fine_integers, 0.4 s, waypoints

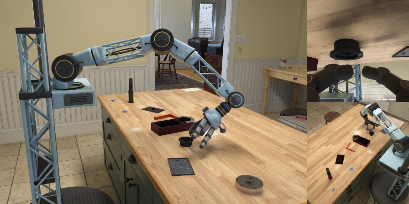R 611 -329 823, -76 17 -63, -28 -96 8, 14, tips 0 -20 158, 30 125 157, 0 18 161, -30 124 157. Camera -14 -1526 1362, 32 91 -26, 94 -33 0
61096,-32890,82266,-27565,4511,13218,1443,0,-2020,15817,3034,12453,15710,0,1753,16058,-3034,12432,15739

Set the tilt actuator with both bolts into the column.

61496,-31932,82499,-27546,8417,9428,1476,0,-2052,15820,3034,12490,15733,0,1768,16050,-3034,12491,15707
